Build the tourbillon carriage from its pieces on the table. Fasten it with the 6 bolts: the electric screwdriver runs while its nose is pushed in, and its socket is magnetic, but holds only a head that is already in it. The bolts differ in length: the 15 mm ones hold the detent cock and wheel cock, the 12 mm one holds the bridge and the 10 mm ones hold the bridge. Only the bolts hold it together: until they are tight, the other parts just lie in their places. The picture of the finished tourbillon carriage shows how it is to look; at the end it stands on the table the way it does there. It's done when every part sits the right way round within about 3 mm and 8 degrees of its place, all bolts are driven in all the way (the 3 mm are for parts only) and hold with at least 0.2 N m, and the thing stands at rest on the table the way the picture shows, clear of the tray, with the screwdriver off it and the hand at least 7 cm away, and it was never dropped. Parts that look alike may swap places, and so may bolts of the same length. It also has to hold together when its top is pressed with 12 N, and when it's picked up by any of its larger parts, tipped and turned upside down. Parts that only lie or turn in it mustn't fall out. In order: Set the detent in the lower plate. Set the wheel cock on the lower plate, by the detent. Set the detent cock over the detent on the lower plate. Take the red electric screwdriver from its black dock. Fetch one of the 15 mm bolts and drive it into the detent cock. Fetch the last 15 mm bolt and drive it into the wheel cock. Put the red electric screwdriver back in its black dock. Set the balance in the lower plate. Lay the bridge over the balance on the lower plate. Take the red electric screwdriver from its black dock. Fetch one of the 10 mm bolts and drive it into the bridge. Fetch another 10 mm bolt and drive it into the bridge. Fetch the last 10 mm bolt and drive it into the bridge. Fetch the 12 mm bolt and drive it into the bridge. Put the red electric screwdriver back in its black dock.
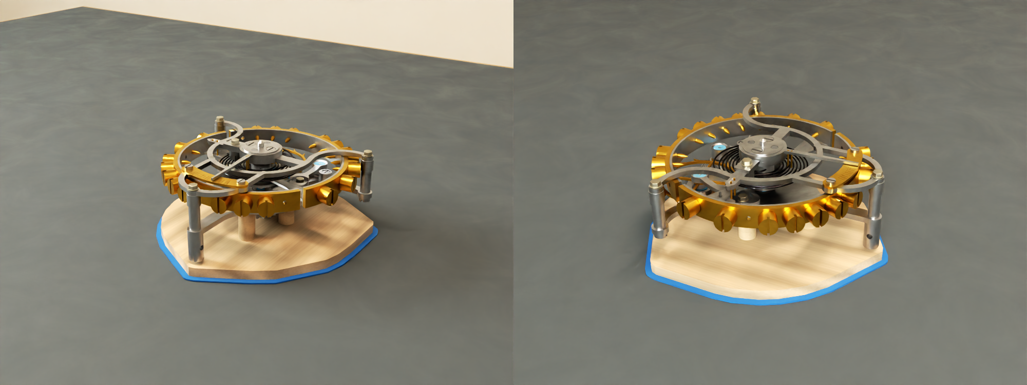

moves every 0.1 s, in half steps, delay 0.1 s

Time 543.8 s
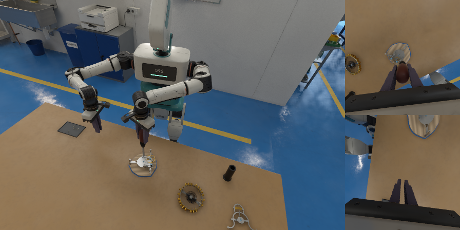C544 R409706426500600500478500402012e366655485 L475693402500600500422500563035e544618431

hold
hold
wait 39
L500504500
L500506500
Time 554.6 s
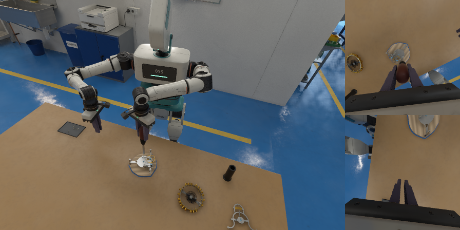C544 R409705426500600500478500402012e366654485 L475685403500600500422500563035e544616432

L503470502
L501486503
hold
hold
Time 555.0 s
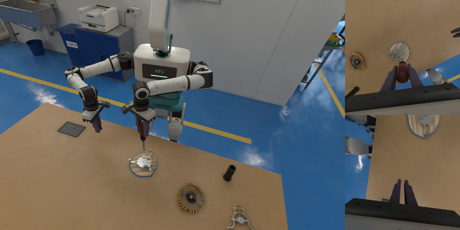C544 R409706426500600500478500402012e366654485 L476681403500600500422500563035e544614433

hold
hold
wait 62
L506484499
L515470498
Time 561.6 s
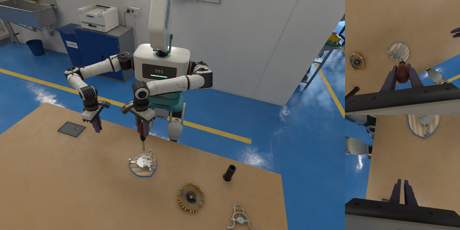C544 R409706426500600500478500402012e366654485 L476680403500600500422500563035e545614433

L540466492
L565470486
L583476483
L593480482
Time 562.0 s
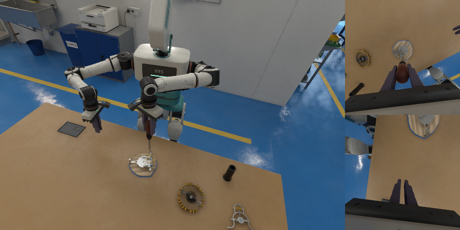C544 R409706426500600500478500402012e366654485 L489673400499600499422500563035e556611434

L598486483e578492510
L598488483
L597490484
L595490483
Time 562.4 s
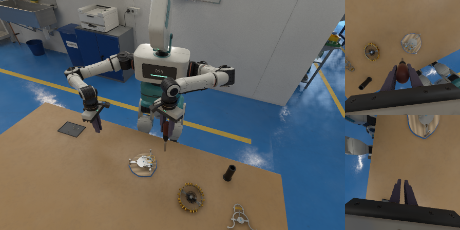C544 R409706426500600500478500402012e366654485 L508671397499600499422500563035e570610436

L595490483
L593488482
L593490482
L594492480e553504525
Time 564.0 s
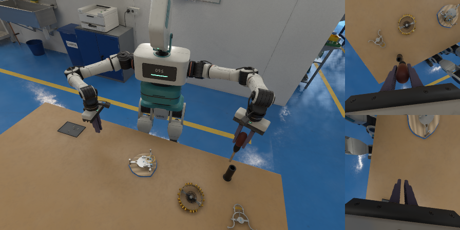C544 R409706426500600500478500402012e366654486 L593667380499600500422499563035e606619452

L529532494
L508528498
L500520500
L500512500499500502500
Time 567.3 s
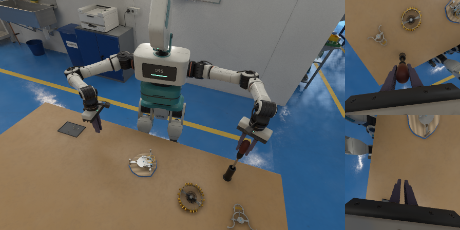C544 R409706426500600500478500402012e366654485 L597680380499600499422500563035e609625453

L500562500
L499562502
L499560502e505514503
L500556500
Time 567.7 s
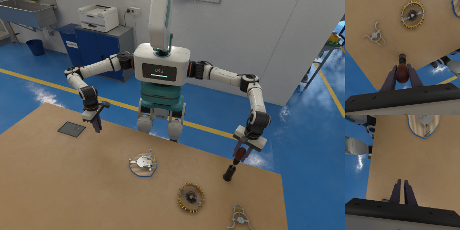C544 R409706426500600500478500402012e366654485 L597695380499600499422500563035e611629454

L500546500
L500534500
L502520501
L500506500
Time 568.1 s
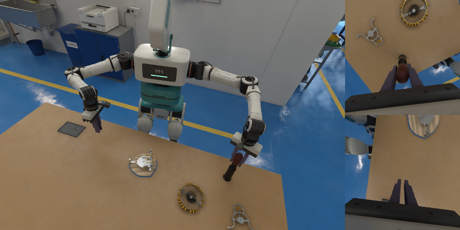C544 R409706426500600500478500402012e366654485 L597703380499600499422500563035e612632454

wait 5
L502500501500500500531
hold
hold
hold
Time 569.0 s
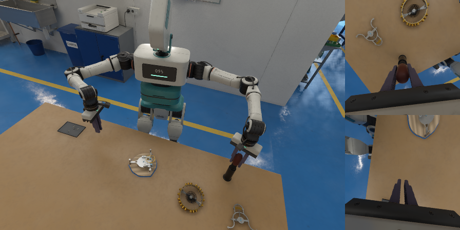C544 R409706426500600500478500402012e366654485 L597703380498600499422499563035e612632454

hold
hold
hold
hold
hold
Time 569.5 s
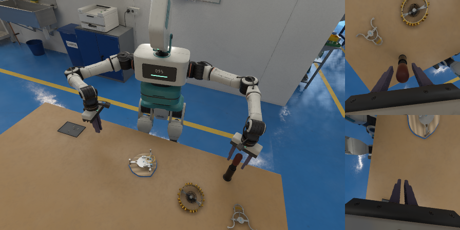C544 R409706426500600500478500402012e366654485 L597703380499600499422500563066e612632454

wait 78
L500488500
L499468502
L498442499
L499420497
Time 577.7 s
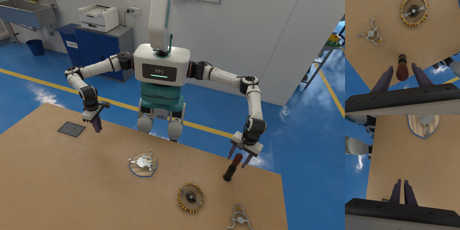C544 R409706426500600500478500402012e366654485 L597700380499600499422500563066e612631454

L498408499
L499406502
L500410500
L500420500
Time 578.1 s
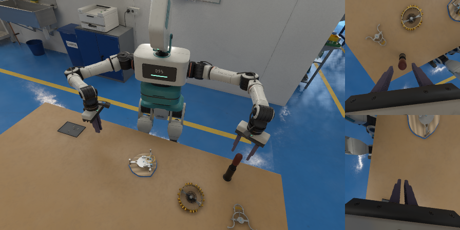C544 R409706426500600500478500402012e366654485 L597678380499600499422500563066e609623453

L498432499
L500446500e483470494
L500466500
L500486500
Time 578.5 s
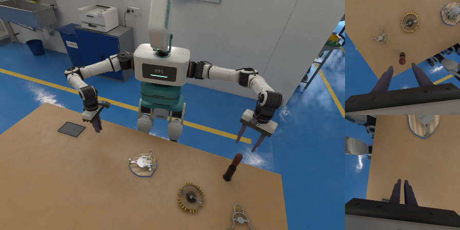C544 R409706426500600500478500402012e366654485 L597664380499600499422500563066e605618452

hold
hold
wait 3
B500500499
R495500504 L496500495 B500500492
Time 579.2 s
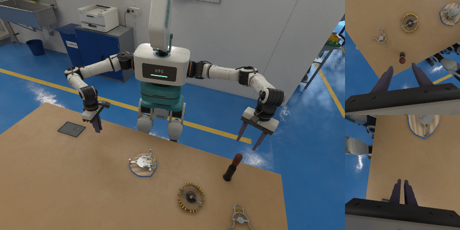C544 R409706426500600500478500402012e366654486 L596663379499600499422500563066e605618452

R485500512500504500500 L479500485500504500500 B500500479
R473500525500508500500 L456498473501508498500 B500500464
R465502535500510500500 L441498466501512498500 B500500451
R465502537501512498500 L437500468498512499500 B500500442
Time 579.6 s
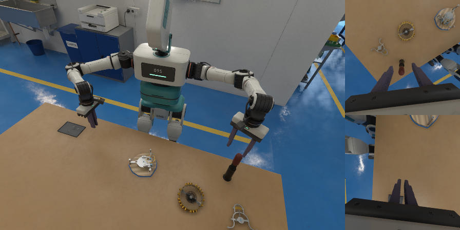C544 R395706441499600500463500407012e360653506 L573663365499600500433499574066e589617436

R472500534501510498500 L445500475498510499500 B500500435
R479498530500508500500 L457500483500508500500 B500500430
R486500522500506500500 L467500489 B500500429
R493500515 L482500496497502501500 B500500430
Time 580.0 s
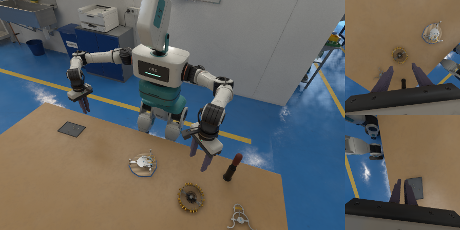C544 R377706467500600500442500419012e358652534 L532664352499600500453499588066e566616420

R501500503 L498500499 B500500435
R504500490500498500500 L513498501 B500500442
R505500480500496500500 L529500502500496500500 B500500452
R509498470502494501500 L544500501500492500500 B500500464
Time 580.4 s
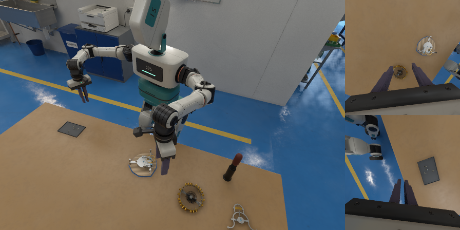C544 R368706492501600500427500432012e364652566 L497663348499600500472500596066e540616406

R513498459502490501500 L558500501500490500500 B500500477
R516500451500488500500 L568500500502490501500
R513500452500490500500 L567502501502490501500
R510500461499492502500 L556502501500490500500
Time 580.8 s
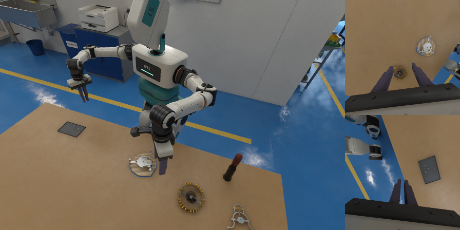C544 R370706488501600500429501429012e364654561 L503663348499600500468500595066e548617405

R506500478499494502500 L532500501
R502500492 L512498503500498500500
R499500497
R501500498
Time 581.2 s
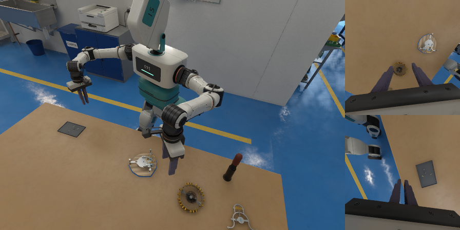C544 R370706485500600500431500427012e364654558 L508663348499600499466500594066e552618406

hold
L500500500
hold
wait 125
L503504499
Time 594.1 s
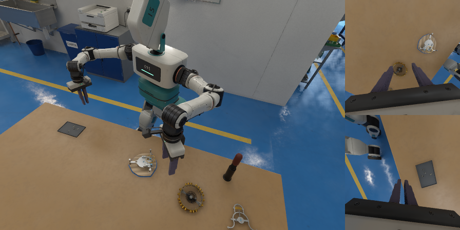C544 R371706485500600500431500427012e364654558 L508663348499600500466500594066e552618406

L512520500
L526538500502500501500
L537556497504502505500
L544570497506504506500
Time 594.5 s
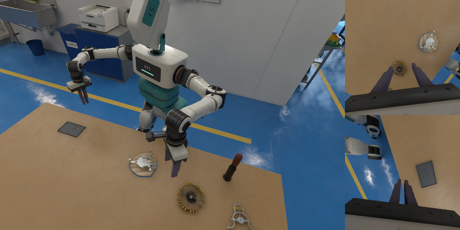C544 R371706485500600500431500427012e364654558 L513671348497600501466498594066e557622406

L549578497506504506500
L550580498507504504500
L550580498507504504500
L550580498506502506500
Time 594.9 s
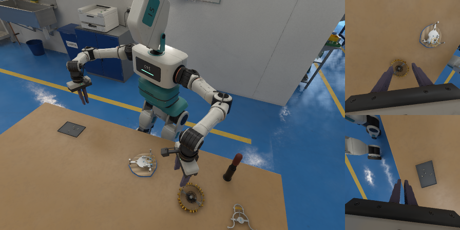C544 R371706485500600500431500427012e364654558 L524689348494600506469492595066e566630408

L551580496506502506500
L553582498506504506500
L548582499506504506500
L545582499506502506500
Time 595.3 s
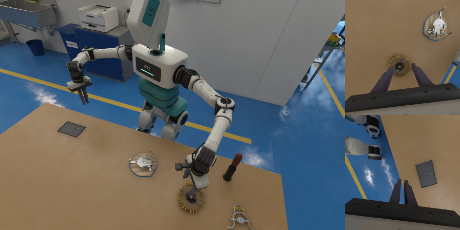C544 R371706485500600500431500427012e364654558 L535707347490599511472486595066e571638409

L536580499504502505500
L529578499504502505500
L519568500502502504500e488518493
Re500500500 L509558501501502503500
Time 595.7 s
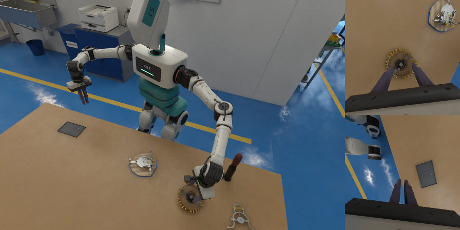C544 R371705484500600500431500427012e364654558 L542724347486598515474481595066e570643408

L502542501e493512496
L501528503
L498514499
L500510500
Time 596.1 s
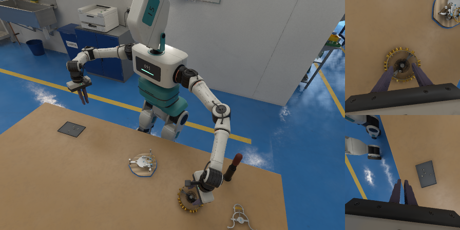C544 R371705484500600500431500427012e364654558 L542731348486598515475481595066e569645408

L498504499
hold
hold
hold
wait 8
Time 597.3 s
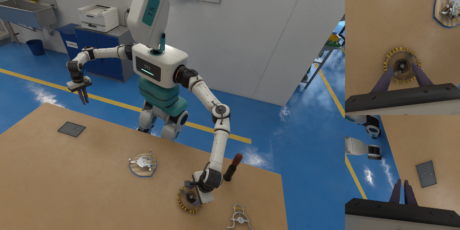C544 R371706485500600500431500427012e364654558 L542732347486598515475482595066e568645408

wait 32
L499504502
L499512502501500498500
L499516502
L496518502
L496516502
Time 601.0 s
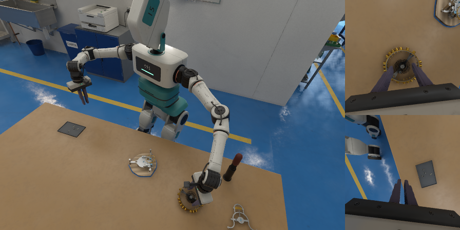C544 R371706484500600500431500427012e364654558 L542734348486598516475481595066e567647407

L496514502
L499510502
L499508502500500500534
hold
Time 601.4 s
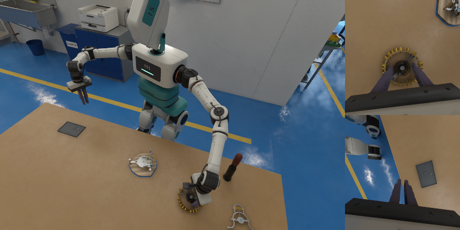C544 R371706485500600500431500427012e364654558 L541737348486598516475481595066e567647407

hold
L500500500
hold
hold
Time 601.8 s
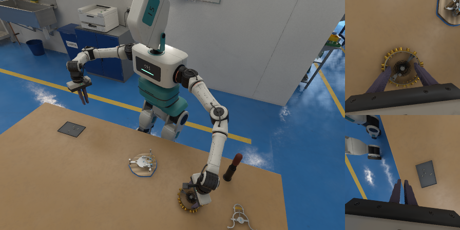C544 R371706485500600500431500427012e364654558 L541738348486598515475481595083e567648407

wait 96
L500492500
L500470500
L497446501500494500500
L486432508499482497500
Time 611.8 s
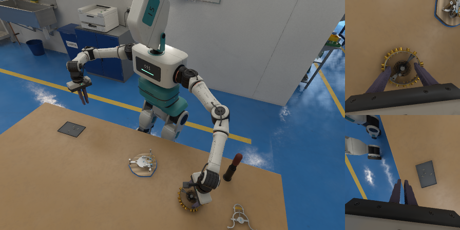C544 R371706484500600500431500427012e364654558 L541732348486598515473481594083e569645408

L472432518501470494500
L463444526502462492500
L455460531502458492500
L450472535502458492500
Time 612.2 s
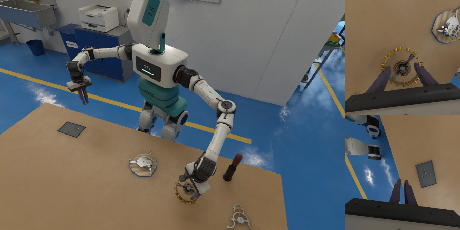C544 R371706484500600500431500427012e364654558 L535721353488598513451483586083e574641410

L446478537502458492500
L446480537502456492500
L445482539501456494500e500488500
Re500504500 L445484539501458494500
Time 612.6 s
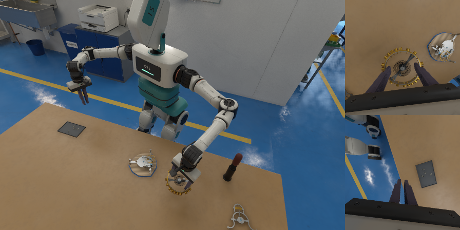C544 R371705484500600500431500427012e364653558 L521716362491599510422487561083e576639412

L447486540501458494500e490490496
L444486541501458494500
L444482538500456496500
L445486539500456496500
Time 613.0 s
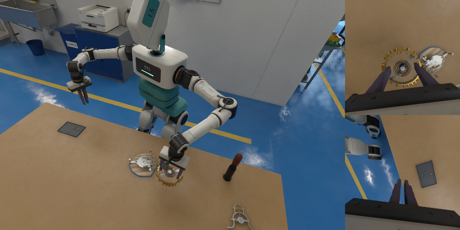C544 R371705485500600500431500427012e364655558 L509713371493599507406491532083e573637411

L448488539500458496500
L446486537500458493500
L445484539499456494500
L445486539499456497500
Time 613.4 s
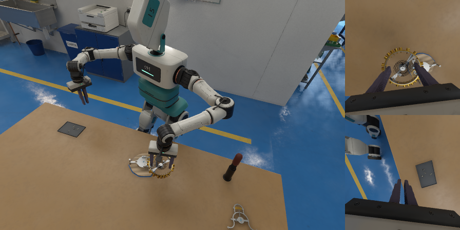C544 R371706484500600500431500427012e364655557 L497711379496600505400496500083e568634408

L447488540499458497500
L445488539499458494500
L444492538499456494500e453478485
L444498541498456496500
